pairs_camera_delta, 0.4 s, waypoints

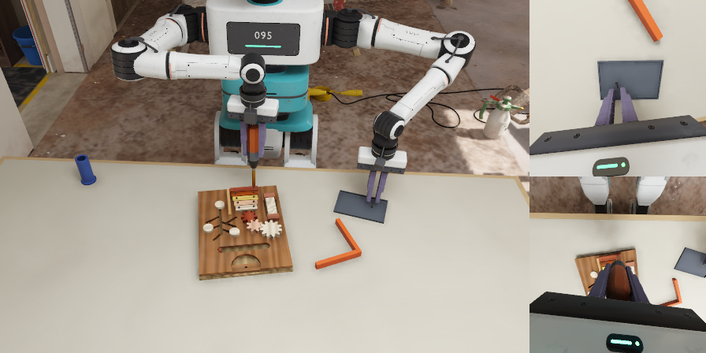R -32 -72 1299, -1 75 66, 98 13 -13, 33. L 324 61 1369, 0 75 66, -98 -13 14, 14. Base. Camera 975, 0 -75 -66

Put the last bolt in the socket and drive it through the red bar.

R: position x=+0 y=-1 z=-1 rotation rx=+0.1 ry=+0.1 rz=+0.1 grip=-10 | L: position x=-1 y=+0 z=+0 grip=-5 | base forward=+0 left=+0 turn_left=+0.0
